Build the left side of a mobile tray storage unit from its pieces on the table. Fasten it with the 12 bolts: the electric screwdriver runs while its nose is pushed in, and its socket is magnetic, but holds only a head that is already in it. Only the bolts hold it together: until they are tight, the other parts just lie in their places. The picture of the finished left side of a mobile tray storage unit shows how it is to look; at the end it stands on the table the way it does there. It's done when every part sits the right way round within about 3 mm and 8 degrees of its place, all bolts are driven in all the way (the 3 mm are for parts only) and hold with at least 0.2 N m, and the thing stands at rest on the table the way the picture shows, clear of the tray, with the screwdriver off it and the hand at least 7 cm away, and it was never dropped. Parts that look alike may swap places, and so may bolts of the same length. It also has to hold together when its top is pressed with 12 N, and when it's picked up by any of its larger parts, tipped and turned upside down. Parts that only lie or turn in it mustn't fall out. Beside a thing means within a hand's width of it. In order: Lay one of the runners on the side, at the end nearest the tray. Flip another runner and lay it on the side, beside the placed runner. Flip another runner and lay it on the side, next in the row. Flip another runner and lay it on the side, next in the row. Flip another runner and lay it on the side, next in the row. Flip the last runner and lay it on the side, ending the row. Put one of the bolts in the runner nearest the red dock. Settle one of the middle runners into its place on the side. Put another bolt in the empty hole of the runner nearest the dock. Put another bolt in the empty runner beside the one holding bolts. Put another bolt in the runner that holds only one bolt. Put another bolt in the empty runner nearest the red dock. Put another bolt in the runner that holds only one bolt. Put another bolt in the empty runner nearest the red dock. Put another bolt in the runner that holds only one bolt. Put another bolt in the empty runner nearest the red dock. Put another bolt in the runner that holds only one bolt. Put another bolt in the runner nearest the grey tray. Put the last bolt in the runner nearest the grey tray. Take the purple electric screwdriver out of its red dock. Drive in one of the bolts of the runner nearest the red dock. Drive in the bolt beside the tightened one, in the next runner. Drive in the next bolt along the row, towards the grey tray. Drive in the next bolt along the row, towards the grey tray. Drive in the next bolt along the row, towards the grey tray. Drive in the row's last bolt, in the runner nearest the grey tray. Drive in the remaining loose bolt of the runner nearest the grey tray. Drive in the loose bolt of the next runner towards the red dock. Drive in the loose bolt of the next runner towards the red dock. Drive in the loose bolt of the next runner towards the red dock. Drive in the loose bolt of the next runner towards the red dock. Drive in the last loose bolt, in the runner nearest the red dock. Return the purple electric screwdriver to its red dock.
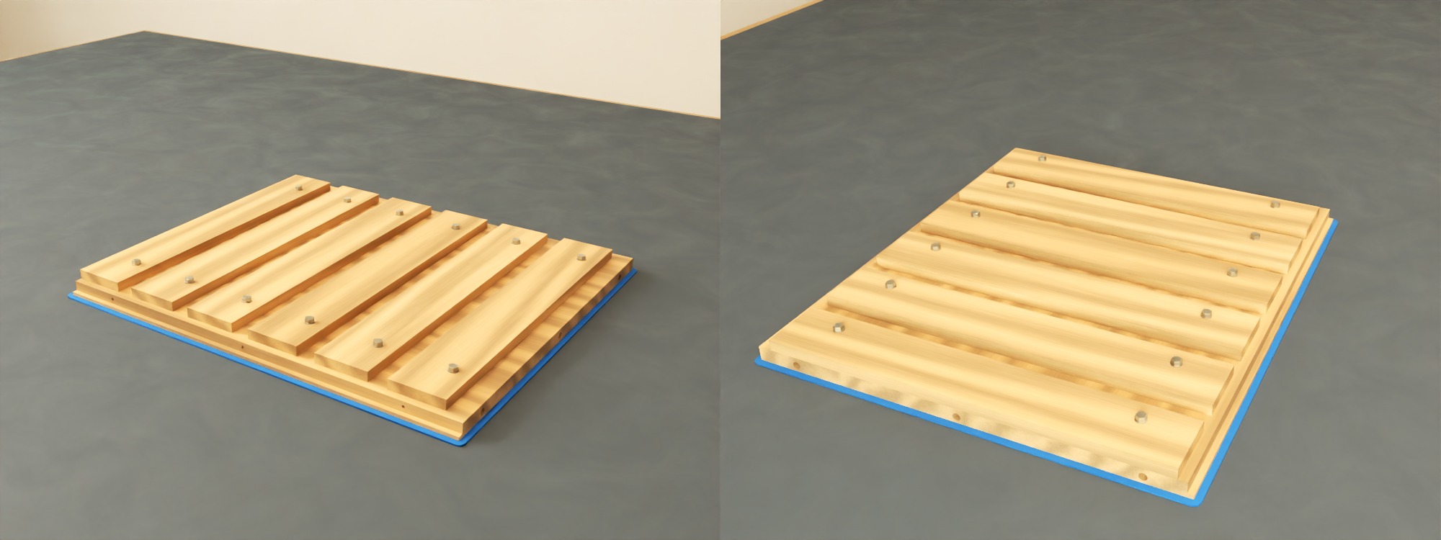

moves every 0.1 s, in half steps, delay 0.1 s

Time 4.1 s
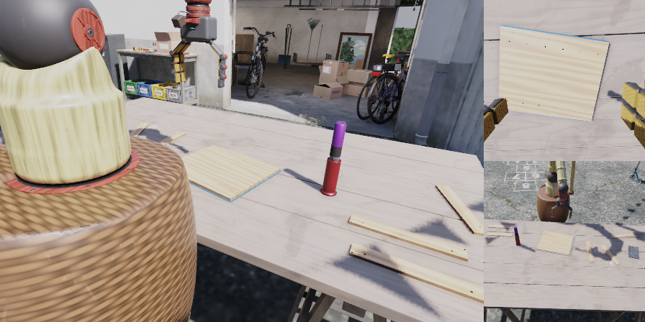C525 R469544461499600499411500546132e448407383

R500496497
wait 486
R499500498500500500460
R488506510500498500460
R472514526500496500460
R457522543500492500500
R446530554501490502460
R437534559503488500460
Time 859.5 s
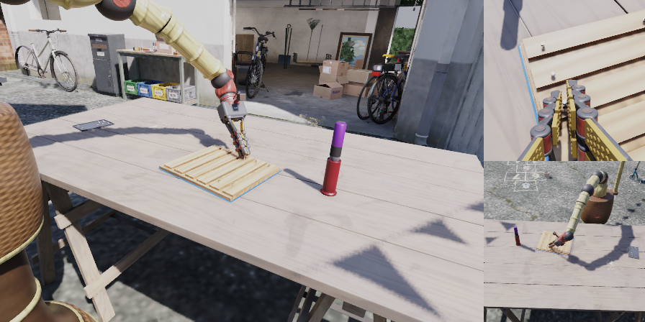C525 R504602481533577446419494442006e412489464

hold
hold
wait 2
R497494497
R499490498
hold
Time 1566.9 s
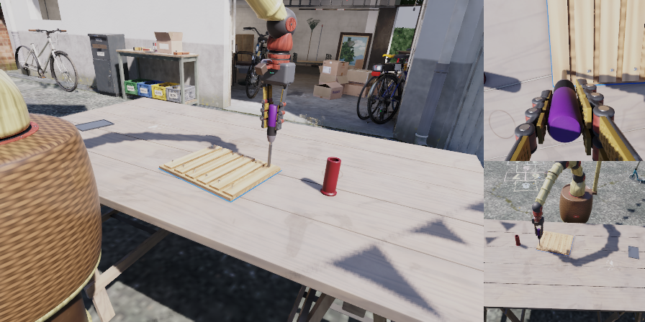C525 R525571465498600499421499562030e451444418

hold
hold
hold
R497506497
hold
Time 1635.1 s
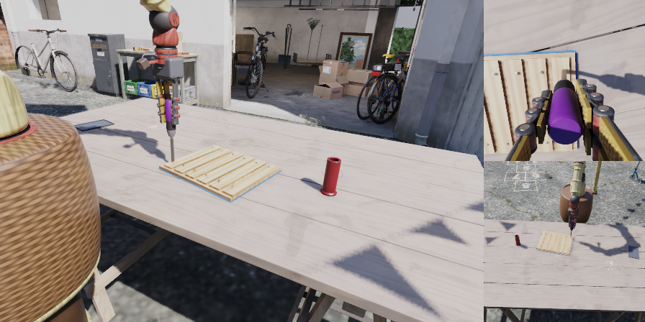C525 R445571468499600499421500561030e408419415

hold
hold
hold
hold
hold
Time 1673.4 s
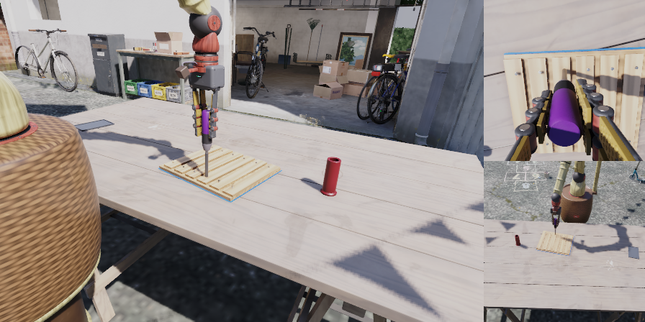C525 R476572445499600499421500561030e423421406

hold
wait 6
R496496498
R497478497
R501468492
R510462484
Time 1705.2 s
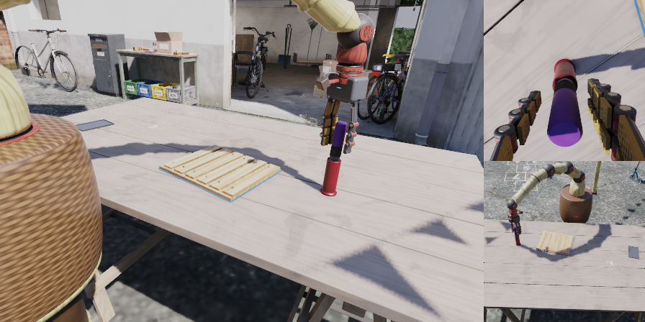C525 R567574434501600501451500587060e473462403

R497452500
R496428498
R495412497
R493402498
R496400501
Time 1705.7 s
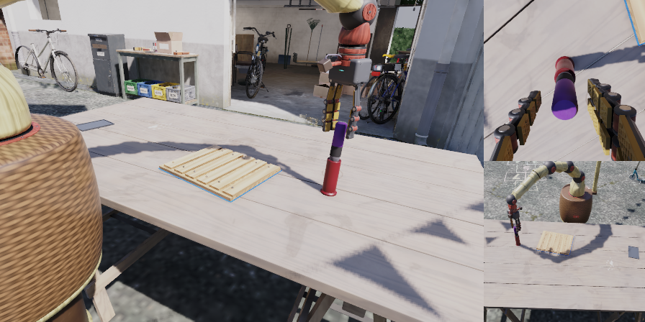C525 R567563434502600501451500587060e470455402

R498406501
R500416500
R502434499
R502454499
R499476498
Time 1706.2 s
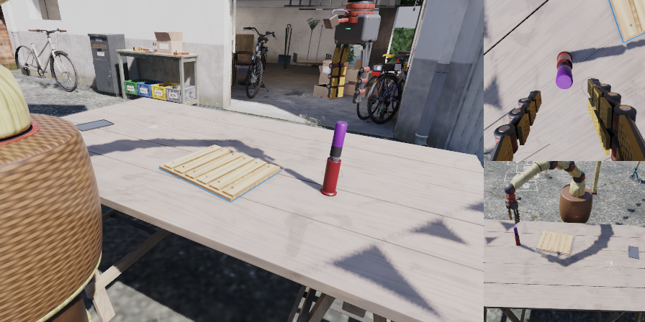C525 R567540434502600501451500587060e467447401

hold
hold
hold
hold
hold
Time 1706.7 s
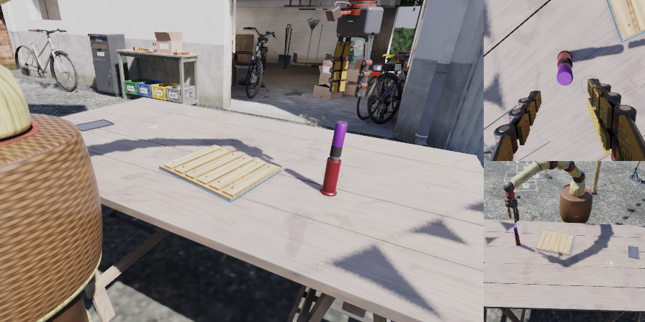C525 R567536434501600501451500587060e467447401

hold
hold
hold
hold
hold
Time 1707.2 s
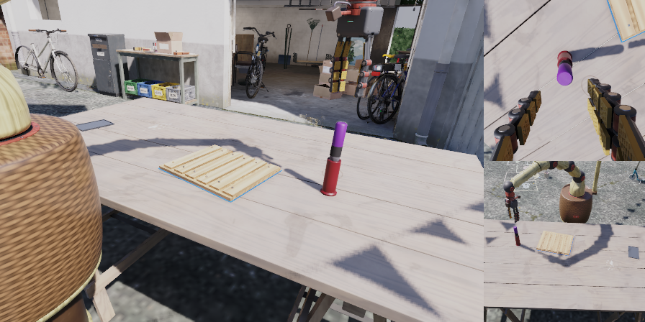C525 R567536434501600501451500587060e467447401

done
